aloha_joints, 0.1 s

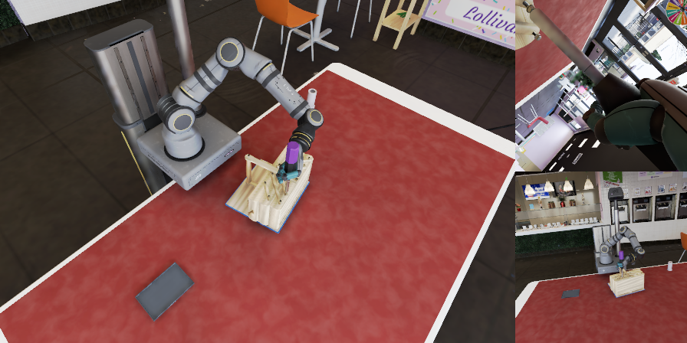R joints -75 48 -58 96 -42 74 26, 460 27 269, -35 -93 -12, 94 -34 -10, 0, tips 31 55 86, 16 28 62, 5 27 61. Torso joints 516. Base. Camera 761 -390 946, -40 46 -79, 74 67 1
[-1.307, 0.841, -1.004, 1.671, -0.740, 1.288, 0.453, 0.00, 0.031, 0.055, 0.086, 0.016, 0.028, 0.062, 0.005, 0.027, 0.061, 0.516, 0.000, 0.000, 0.000]

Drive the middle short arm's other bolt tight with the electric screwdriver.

[-1.307, 0.839, -1.004, 1.672, -0.738, 1.286, 0.457, 0.00, 0.028, 0.062, 0.082, 0.018, 0.037, 0.042, 0.005, 0.037, 0.046, 0.516, 0.000, 0.000, 0.000]
